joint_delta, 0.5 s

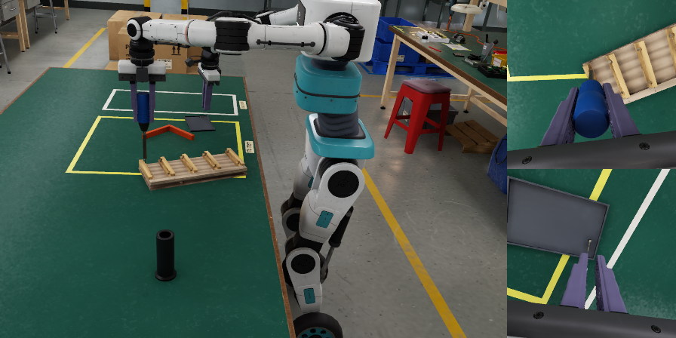R joints 58 53 -77 102 -118 85 26, 448 -302 52, 5 -13 -99, 38 -91 14, 12. L joints 93 23 -101 60 -83 83 -44, 595 182 181, 0 0 -100, -99 -17 0, 35. Torso joints 397. Base. Camera 314 1519 724, -4 -89 -46, -100 0 7

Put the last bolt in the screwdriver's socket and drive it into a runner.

R500499500499500500499500 L493497498496497494499465 B500500500
